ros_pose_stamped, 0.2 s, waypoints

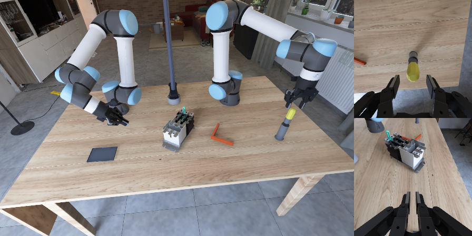R 420 -281 191, 1 70 -71, 100 0 1, 11. L 472 583 238, 0 -1 -100, 10 100 -1, 56. Camera 1102 -23 760, -76 2 -65, 8 100 -6
right_pose: {position: {x: 0.4200, y: -0.2806, z: 0.1906}, orientation: {x: -0.653, y: -0.654, z: -0.274, w: 0.265}}
right_gripper: {position: 0.0110}
left_pose: {position: {x: 0.4722, y: 0.5825, z: 0.2380}, orientation: {x: -0.049, y: -0.999, z: 0.004, w: 0.001}}
left_gripper: {position: 0.0561}

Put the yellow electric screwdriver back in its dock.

right_pose: {position: {x: 0.4200, y: -0.2808, z: 0.1907}, orientation: {x: -0.653, y: -0.654, z: -0.275, w: 0.265}}
left_pose: {position: {x: 0.4721, y: 0.5820, z: 0.2696}, orientation: {x: -0.049, y: -0.999, z: 0.005, w: 0.002}}
left_gripper: {position: 0.0555}
